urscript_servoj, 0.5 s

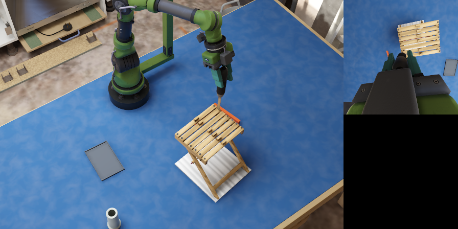R joints 6 2 32 84 -34 88 -8, 393 151 377, 38 4 -92, 15 -99 2, 33. Camera 1139 -574 1605, -48 33 -81, 57 82 0
servoj([0.1068, 0.0266, 0.5501, 1.4652, -0.5946, 1.5314, -0.1399])
rq_move(164)

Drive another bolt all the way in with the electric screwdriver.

servoj([0.1061, 0.0265, 0.5499, 1.4803, -0.5894, 1.5139, -0.1306])
rq_move(254)
